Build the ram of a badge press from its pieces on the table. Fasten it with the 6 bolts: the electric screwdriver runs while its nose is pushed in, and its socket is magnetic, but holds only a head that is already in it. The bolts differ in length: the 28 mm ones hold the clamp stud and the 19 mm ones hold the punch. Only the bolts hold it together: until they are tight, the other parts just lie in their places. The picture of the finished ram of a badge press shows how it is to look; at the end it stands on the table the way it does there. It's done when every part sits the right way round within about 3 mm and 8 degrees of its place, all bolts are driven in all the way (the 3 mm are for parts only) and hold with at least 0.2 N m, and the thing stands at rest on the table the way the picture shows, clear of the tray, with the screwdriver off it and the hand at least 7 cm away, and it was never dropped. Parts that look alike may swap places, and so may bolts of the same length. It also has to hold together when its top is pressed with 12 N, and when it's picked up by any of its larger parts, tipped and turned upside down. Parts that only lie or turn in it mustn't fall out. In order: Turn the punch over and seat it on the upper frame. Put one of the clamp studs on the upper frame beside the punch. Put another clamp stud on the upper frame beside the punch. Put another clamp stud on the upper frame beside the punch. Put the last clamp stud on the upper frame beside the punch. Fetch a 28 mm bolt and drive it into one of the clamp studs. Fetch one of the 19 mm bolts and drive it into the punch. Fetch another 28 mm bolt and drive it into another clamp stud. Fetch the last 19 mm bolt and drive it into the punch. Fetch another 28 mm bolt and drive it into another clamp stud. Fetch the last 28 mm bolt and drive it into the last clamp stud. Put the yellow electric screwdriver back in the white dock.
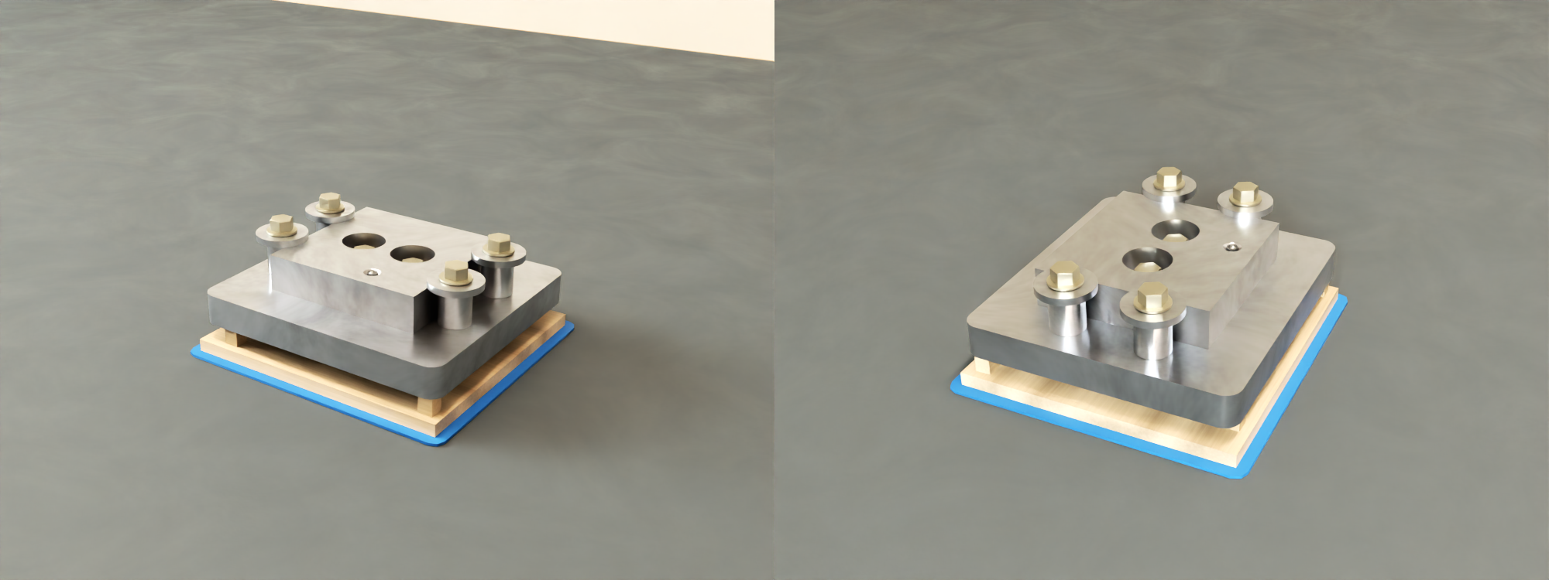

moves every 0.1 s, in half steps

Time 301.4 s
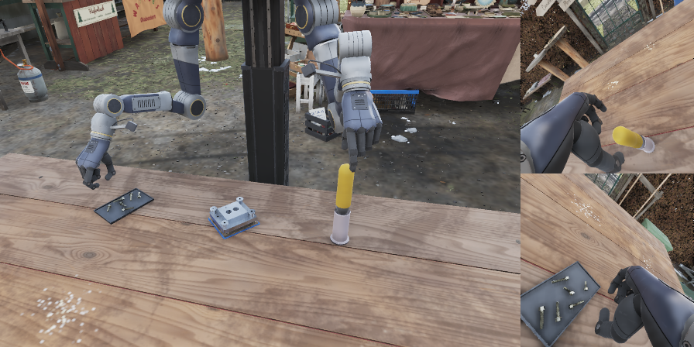C532 R377649478500600500458500409016t517525606i517568607m506544574r490540566l479540559e434620558 L546602426500600500500500600054t516499621i517405623m505454595r490460566l478460559e560609500

Lt502509501i505495501m501448521
Lt501505499i504498500m502468504
Lm501486500
hold
Lt500501500
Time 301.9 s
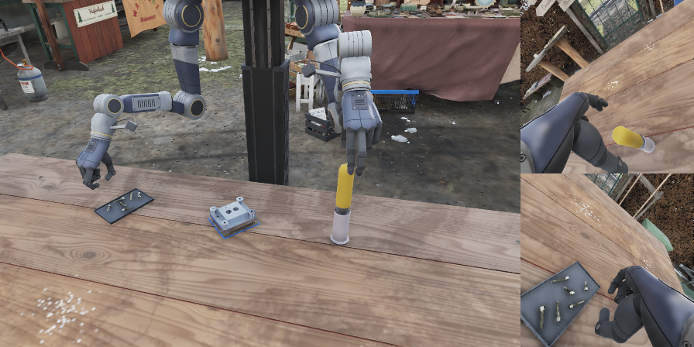C532 R377649478500600500458500409016t517525606i517568607m506544574r490540566l479540559e434620558 L546602426500600500500500600096t515512623i524395624m506395626r490460566l478460559e560609500

hold
hold
hold
Lt500497501i500504501m500503500
Lt500489501i500509501m500511499
hold
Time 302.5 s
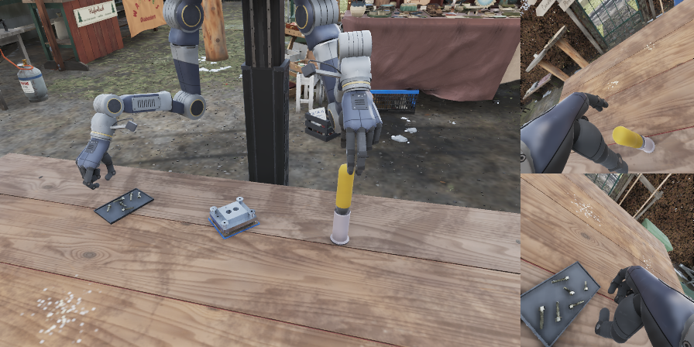C532 R377649478500600500458500409016t517525606i517568607m506544574r490540566l479540559e434620558 L546602426500600500500500600095t515509624i524399625m506398625r490460566l478460559e560609500

Lt500494500i500506500m500504499
Lt500498500i500502500m500502500l501501500
hold
Lt500496500i500503500m500503500
Lt500489500i500511500m500511500
Lt500493501i500504501m500504501r500500499
Lt500483500i500509500m500509500r500500497l500499498
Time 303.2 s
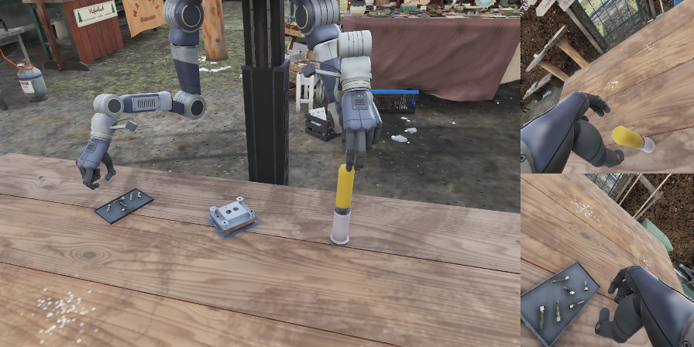C532 R377649478500600500458500409016t517525606i517568607m506544574r490540566l479540559e434620558 L546602426500600500500500600070t515495624i524411625m506410625r490460566l479461559e560609500

Lt501472496i499514499m500514498l500500497
Lt502469494i499517498m500517497r500500497
Lt500508500i500498500m500500501r500500502l500500502
Lt499520503m500492502r500500502l500500502
hold
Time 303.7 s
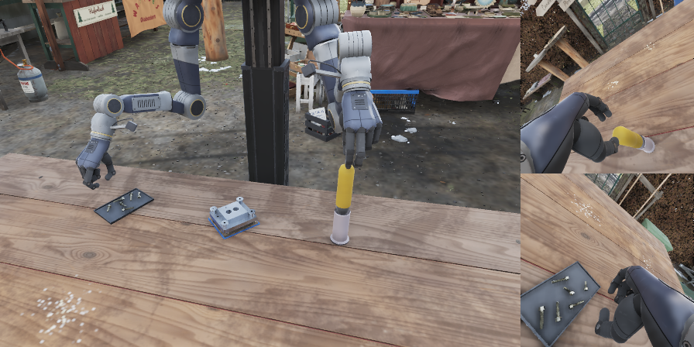C532 R377649478500600500458500409016t517525606i517568607m506544574r490540566l479540559e434620558 L546602426500600500500500600039t516476623i523422625m506422625r490460564l479461558e560609500

Lt499509500r500500501l500500501
hold
hold
hold
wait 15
L500504502
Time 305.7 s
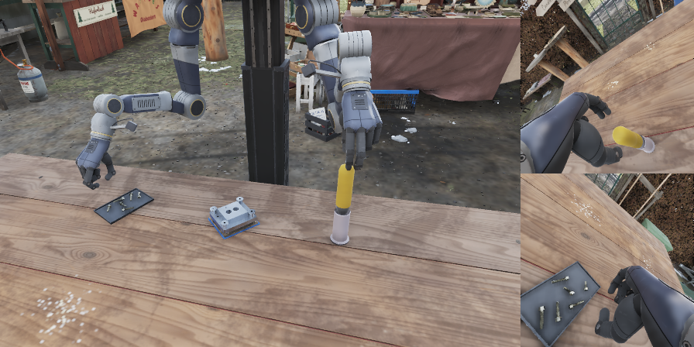C532 R377649478500600500458500409016t517525606i517568607m506544574r490540566l479540559e434620558 L546602426500600500500500600060t515491624i523416625m506415625r490460566l479461559e560609500

L500512502
L500528502
L502542502
L502554500
L500562498
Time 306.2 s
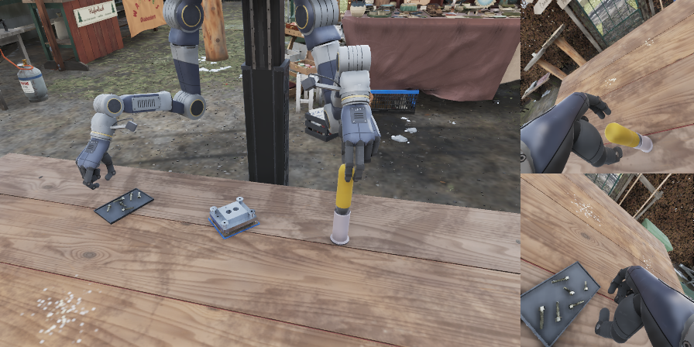C532 R377649478500600500458500409016t517525606i517568607m506544574r490540566l479540559e434620558 L547609426500600500500500600060t515491624i523416625m506415625r490460566l479461559e557613506

L500568500
L498566504
L499554506
L498540504
L500528504
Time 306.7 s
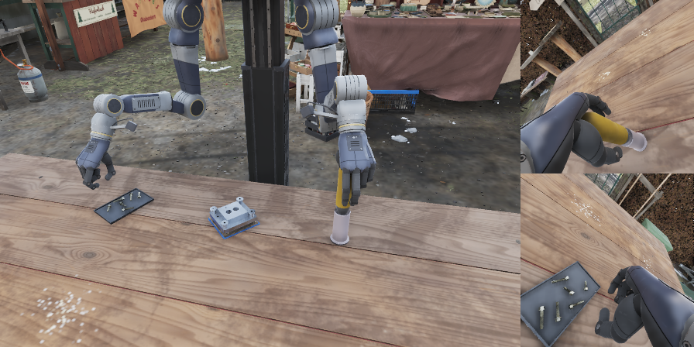C532 R377649478500600500458500409016t517525606i517568607m506544574r490540566l479540559e434620558 L546627426500600500500500600060t515491624i523416625m506415625r490460566l479461559e552617517

L500520504
L500512504
L500512504
Lt500498500i500503500m500503500
Lt500494500i500502500m500502500
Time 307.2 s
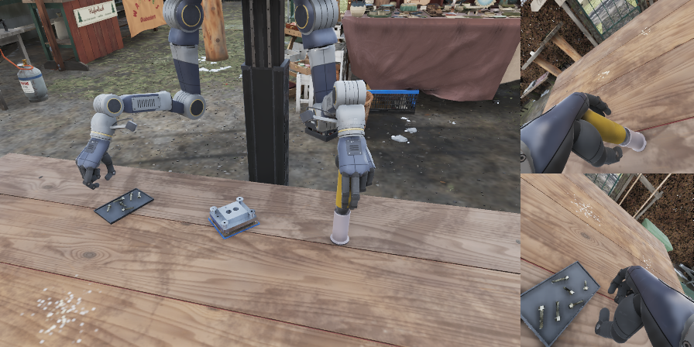C532 R376649478500600500458500409016t517525606i517568607m506544574r490540566l479540559e434620558 L546629426500600499500501600058t515490624i523417625m506417625r490460566l479461559e551618518

Lt501488499i500505500m500505499r500500498l500500498
Lt501483499i500506500m500506499r500500497l501500497
Lt500502500i500503500m500503500r500500501l500500501
Li500509500m500509501r500500502l500500502
Li500512500m500511501
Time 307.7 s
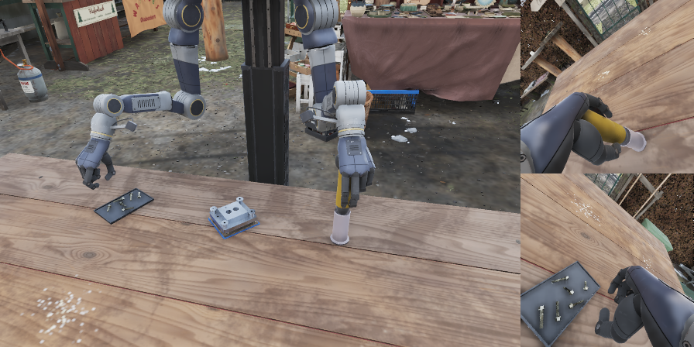C532 R376649478500600500458500409016t517525606i517568607m506544574r490540566l479540559e434620558 L546629426500600499500501600045t515486624i523426626m506425626r490460566l479461559e551618518

Li500512500m500512500
Lt500496500i500500499m500500499
Lt501486499i500500499m500500498r500500498l500500499
Lt502475496i499504498m500504497r500500497l501500497
Lt502470492i499511497m500511496
